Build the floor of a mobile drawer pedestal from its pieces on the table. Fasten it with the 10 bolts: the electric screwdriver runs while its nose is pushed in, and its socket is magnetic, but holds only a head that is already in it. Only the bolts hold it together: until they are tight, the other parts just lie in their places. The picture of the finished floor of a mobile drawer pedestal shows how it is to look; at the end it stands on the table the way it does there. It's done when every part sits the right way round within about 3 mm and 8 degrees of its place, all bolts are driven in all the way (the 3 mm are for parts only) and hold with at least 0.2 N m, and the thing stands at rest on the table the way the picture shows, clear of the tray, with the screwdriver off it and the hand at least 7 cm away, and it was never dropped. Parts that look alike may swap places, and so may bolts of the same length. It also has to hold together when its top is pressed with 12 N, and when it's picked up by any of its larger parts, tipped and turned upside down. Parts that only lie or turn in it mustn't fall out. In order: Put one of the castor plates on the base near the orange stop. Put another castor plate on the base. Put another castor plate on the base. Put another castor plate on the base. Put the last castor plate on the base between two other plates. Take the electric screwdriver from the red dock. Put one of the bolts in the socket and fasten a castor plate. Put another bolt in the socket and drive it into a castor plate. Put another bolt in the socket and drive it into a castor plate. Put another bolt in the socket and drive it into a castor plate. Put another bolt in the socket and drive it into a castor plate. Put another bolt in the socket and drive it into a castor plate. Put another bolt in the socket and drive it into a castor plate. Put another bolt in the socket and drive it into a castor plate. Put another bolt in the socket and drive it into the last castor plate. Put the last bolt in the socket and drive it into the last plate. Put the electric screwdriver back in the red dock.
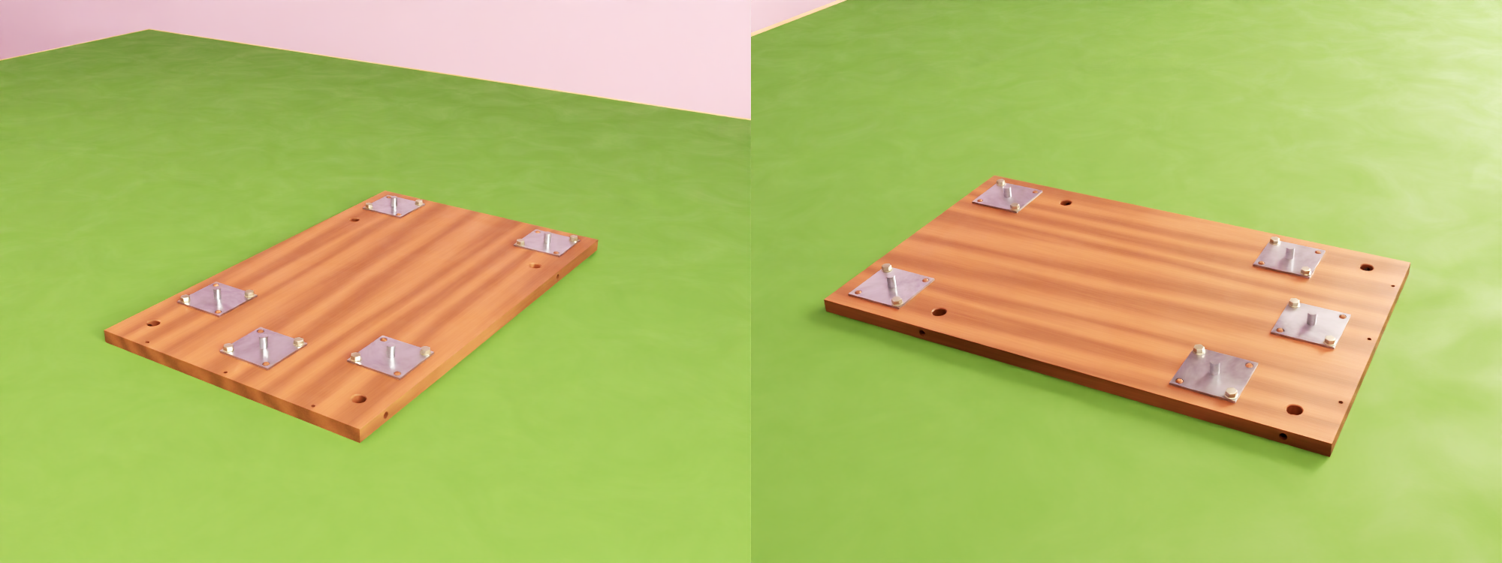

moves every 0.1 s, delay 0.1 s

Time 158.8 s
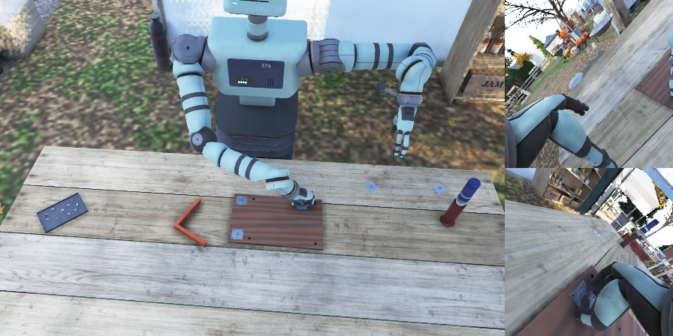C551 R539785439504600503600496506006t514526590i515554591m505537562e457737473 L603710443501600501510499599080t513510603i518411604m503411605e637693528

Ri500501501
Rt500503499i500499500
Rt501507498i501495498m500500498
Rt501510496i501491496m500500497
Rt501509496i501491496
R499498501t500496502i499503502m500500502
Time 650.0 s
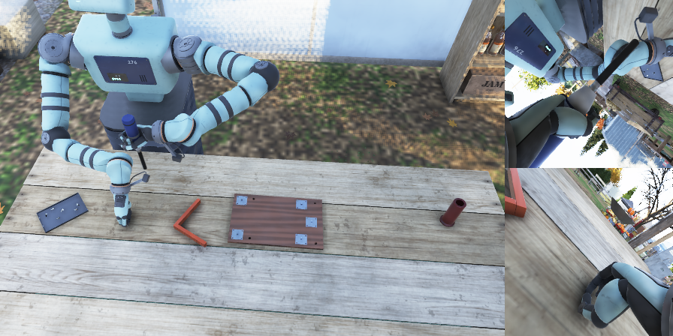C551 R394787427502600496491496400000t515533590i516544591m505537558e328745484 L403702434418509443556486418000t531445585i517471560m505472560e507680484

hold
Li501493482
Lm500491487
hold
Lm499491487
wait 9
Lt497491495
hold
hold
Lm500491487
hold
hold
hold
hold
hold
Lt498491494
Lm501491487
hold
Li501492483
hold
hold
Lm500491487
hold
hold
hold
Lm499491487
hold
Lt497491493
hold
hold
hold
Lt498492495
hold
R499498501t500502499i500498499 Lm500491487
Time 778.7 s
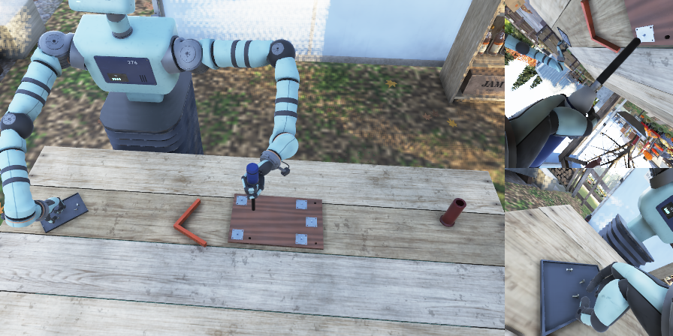C551 R332781424499600504525496597004t515527590i515552592m505536562e313715469 L495728407499507400599487498000t530445586i516471560m504472560e521680513

L453493511501515500500
L453493511501515500500e497500491
Re504501499 L453493512501516500500
L453493513501516500500
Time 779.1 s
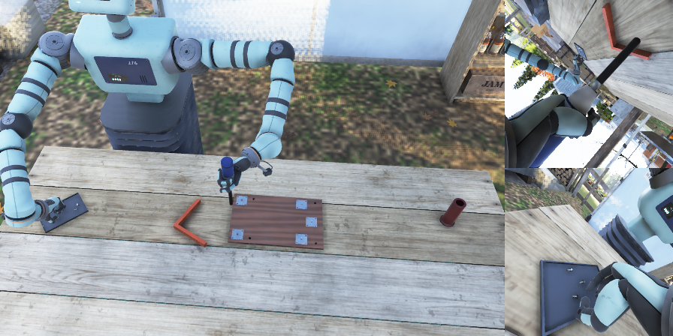C551 R332781424499600504525496597004t515527590i515552592m505536562e312715469 L474726412477507403596487477000t530445586i516471560m505472560e520679511

R499498501 L454494514500516500500m500491487
R499500502t500499500i500501500 L454495514500516500500
R498501502 L453496513501516500500
R496503502 L452496514501515500500m499491487
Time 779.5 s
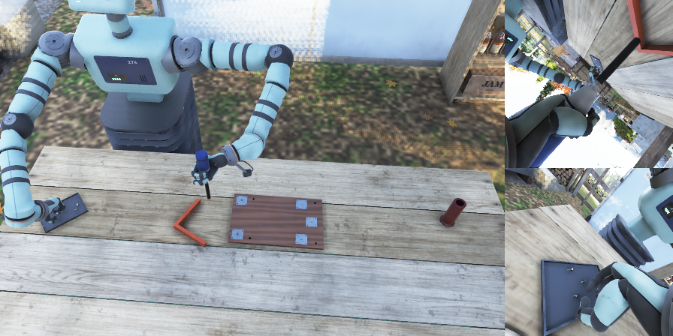C551 R332781424499600504525496597005t515527590i515552592m505536562e314715469 L454725418456506411588487455000t530445586i516471560m505472560e519680507

R496504502 L452494514500515500500
R497504502 L454492513500516500500
R498503502 L456492513501516500500t498492494
R498502502 L456493513501515499500
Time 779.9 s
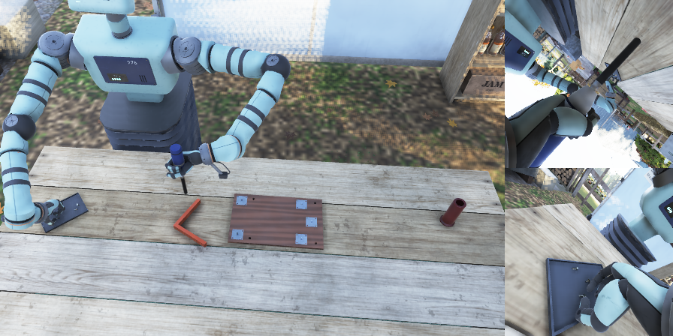C551 R331784424499600505525496597006t515526590i515552592m505536562e315716469 L433723424436506423576488436000t530445586i516471560m504472560e516683499

R498502502 L454493514500515499500e484503472
R499502502e509506500 L454494514500514500500
R500502503 L456495514500511500500
R499503503500501500500 L463496512501507499500
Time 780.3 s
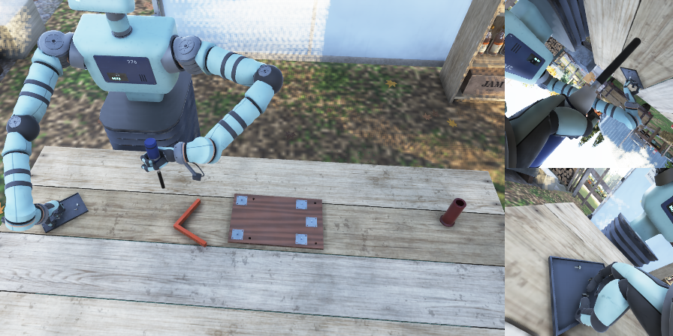C551 R330786424499600505525496597006t515526590i515552592m505536562e317717469 L412721430421506439560488421000t530445585i516471560m504472560e510685488

L474494507501504499500
R499500503i499501500 L486496505m500491488
L495497503
Ri499501501
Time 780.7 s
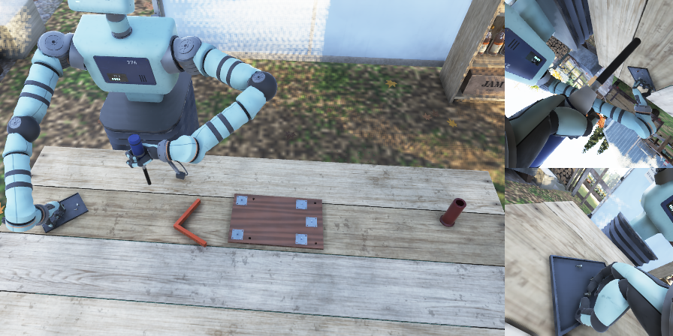C551 R330786424499600505526496596005t514526590i515552591m505536562e317719469 L403720433418507443556488418000t530445585i516471560m504472560e506687481

hold
Rt500500501 L499498501
Rt500501501i499500502
Rt500504500i500496501
L499498501500500499500m501491488
Rt500504500i500495500
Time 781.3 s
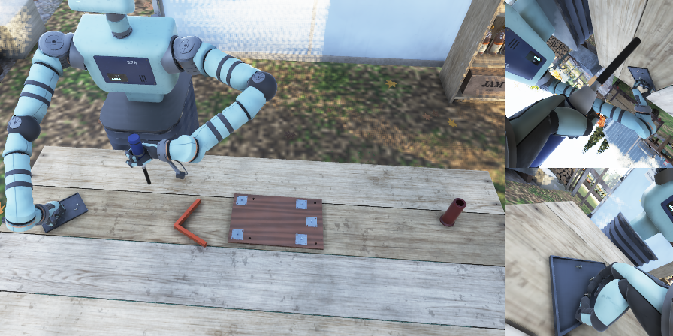C551 R330786424499600505526496596003t514528590i515550591m505536562e317719469 L403720433418507443556488418000t530445585i516471560m504472560e506687481

Ri500496500
Rt500503500i500496501 Lt498492495
Ri500496501
Rt500503500
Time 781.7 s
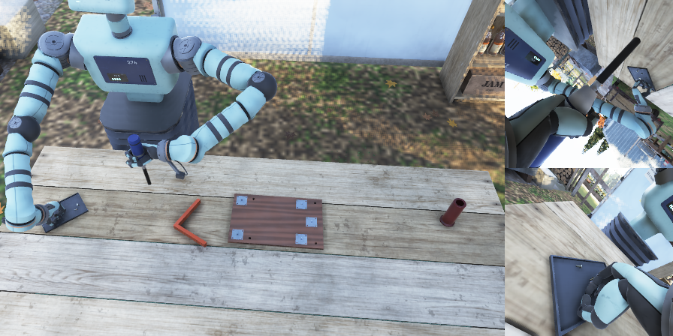C551 R330786424499600505526496596000t514532590i516545591m505536562e317719469 L402720433418507443556487418000t531445585i516471560m505472560e505687481

R499499502t500500499i500499500 Lm499491487
Rm500500498
Rt500499500i500501500
R499499502t500499501
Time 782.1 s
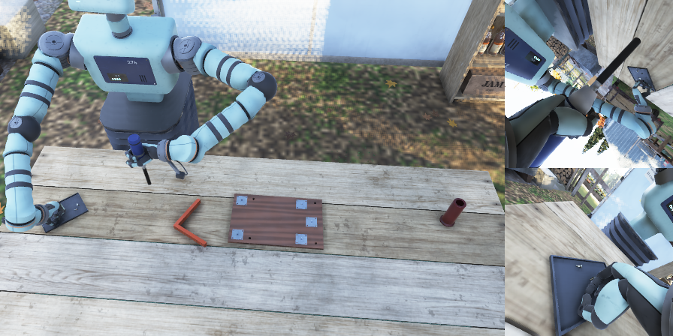C551 R330786423499600505526496596000t514532590i516544591m505536561e317719469 L403720433418507443556487418000t531445585i516471560m504472560e505687481

hold
Ri499503501
Rm500500501
Ri500500501
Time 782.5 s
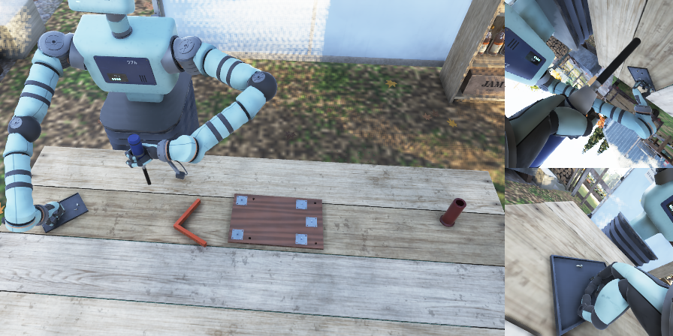C551 R330786423499600505526496596000t514532590i516545591m505536561e318719469 L402720433418507443556487418000t531445585i516471560m504472560e505687481

Rt500501500i500498500m500501500
Rm500500499
Rm500500498
hold
Lm500491488
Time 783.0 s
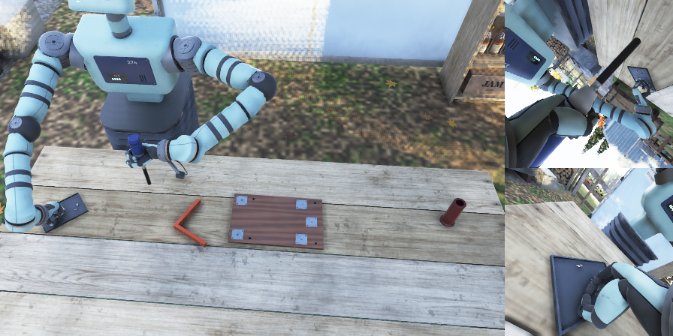C551 R330786423499600505526496596000t514532590i516544591m506536560e318719469 L402720433418507443556487418000t531445585i516471560m504472560e505687481

Rm500500499
hold
hold
hold
hold
hold
hold
hold
hold
hold
hold
hold
Lm501491488
hold
hold
hold
hold
Lm500491487
hold
hold
Lm499491487
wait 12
Rt500502499
R499498502500500499500i500498499m500500499 Lm500491488
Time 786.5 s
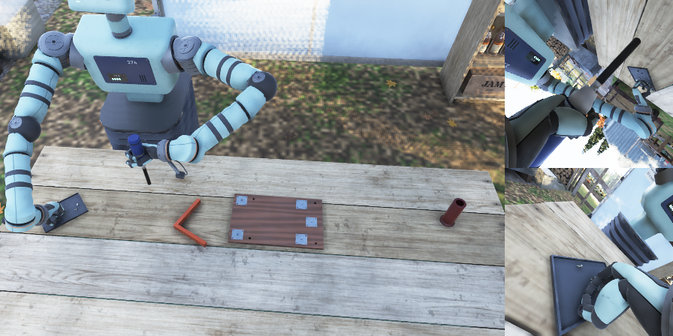C551 R330786423499600505526496596000t514532590i516544591m506536559e318719469 L402720433418507443556487418000t531445585i516471560m504472560e505687481

R499497502499500498500m500500498
R499495503498500495500
R498492504498500493500
R498490503498500490500
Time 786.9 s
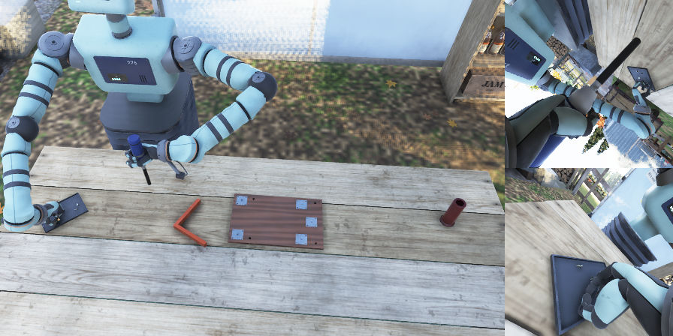C551 R330785423504600503526496597000t514533590i516544591m506536557e312718470 L402720433418507443556488418000t531445585i516471560m504472560e506687481

R499490503497500488500
R500490504496500486500
R500489505496501484500m500501499
R502487505496502485500
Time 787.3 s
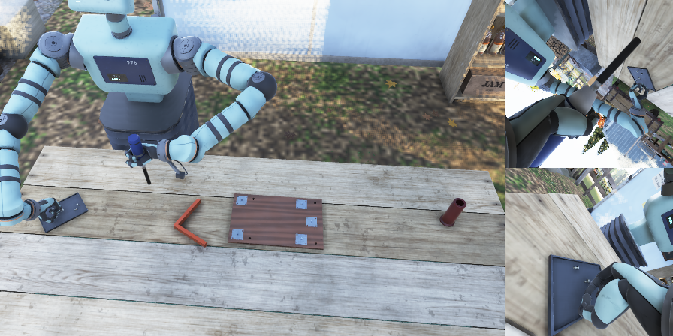C551 R331782424520598498525496597000t514533590i516544591m506536557e305718473 L402720433418507443556487418000t531445585i516471560m504472560e506687481

R504486504496504486500
R507487503497507489500
R511487504498510492500 Lm501491488
R515487504498513494500
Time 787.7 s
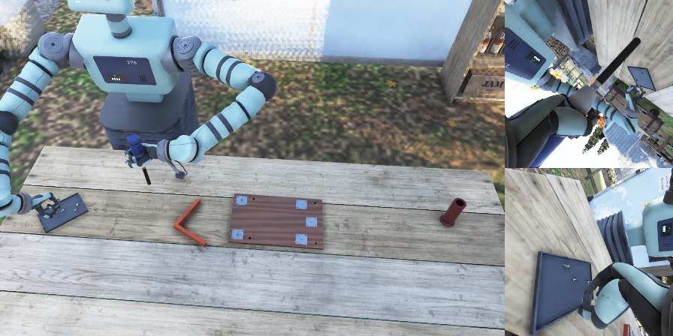C551 R333777424539592490531497595000t514533590i516544591m506537556e295720478 L402720433418507443556487418000t531445585i516471560m504472560e506687481

R517488504499515496500
R519489505500517498500 Li500493482
R521491506500518499500
R523492506500518499500e491502508 Lm500491488
